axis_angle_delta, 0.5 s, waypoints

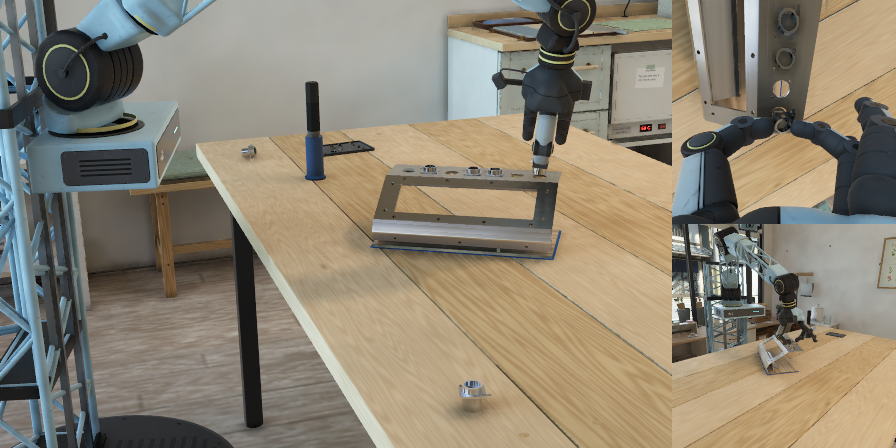R 834 14 143, -5 23 -97, 29 94 20, 19, tips 0 -24 158, 30 100 174, 0 18 160, -30 100 174. Camera 408 -1680 579, 3 95 -31, 100 -4 -3

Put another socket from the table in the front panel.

position: 0.5 -0.1 -0.6; rotation: 0.66 0.75 0.04 12.2; gripper: 0.4; thumb: 0.0 0.3 -0.2; index: 0.0 0.0 0.0; middle: 0.0 -0.5 -0.2; ring: 0.0 0.0 0.0
